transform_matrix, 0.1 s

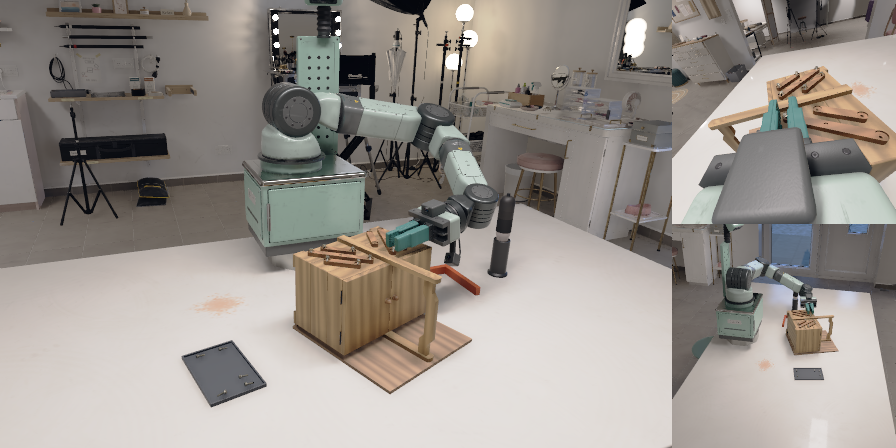R 388 58 187, 23 -97 -13, -97 -23 -2, 14. Camera 1160 -374 549, -87 35 -35, 37 93 2
matrix: 0.011 -0.974 0.227 0.388 -0.129 -0.226 -0.965 0.058 0.992 -0.019 -0.128 0.187; gripper: 0.014

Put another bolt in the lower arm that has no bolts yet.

matrix: 0.010 -0.974 0.227 0.389 -0.130 -0.227 -0.965 0.057 0.992 -0.019 -0.128 0.205
